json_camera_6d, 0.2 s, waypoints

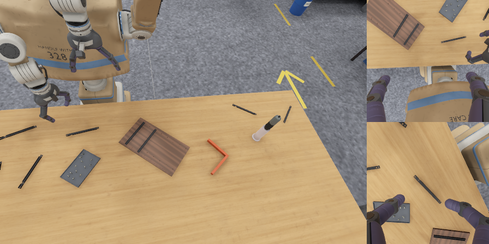R -518 -46 778, -13 48 87, 41 -77 49, 67, tips 0 -48 146, 0 35 137. L -309 -191 652, -12 49 87, -98 9 -19, 126, tips 0 75 146, 0 -74 147. Base. Camera 1637, 12 -49 -86
{"right": {"position": [-0.518, -0.046, 0.778], "rotation": [-0.903, -0.418, 0.100, 0.410, -0.769, 0.491], "gripper": 0.067, "thumb": [0.000, -0.048, 0.146], "index": [0.000, 0.035, 0.137]}, "left": {"position": [-0.309, -0.191, 0.652], "rotation": [0.169, 0.869, -0.465, -0.978, 0.089, -0.188], "gripper": 0.126, "thumb": [0.000, 0.075, 0.146], "index": [0.000, -0.074, 0.147]}, "base": [0.000, 0.000, 0.000]}

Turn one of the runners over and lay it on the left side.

{"right": {"position": [-0.509, -0.014, 0.817], "rotation": [-0.987, -0.151, -0.052, 0.105, -0.857, 0.504], "gripper": 0.050, "thumb": [0.000, -0.040, 0.139], "index": [0.000, 0.025, 0.131]}, "left": {"position": [-0.309, -0.191, 0.652], "rotation": [0.169, 0.869, -0.464, -0.978, 0.089, -0.189], "gripper": 0.126, "thumb": [0.000, 0.075, 0.146], "index": [0.000, -0.074, 0.147]}, "base": [0.000, 0.000, 0.000]}
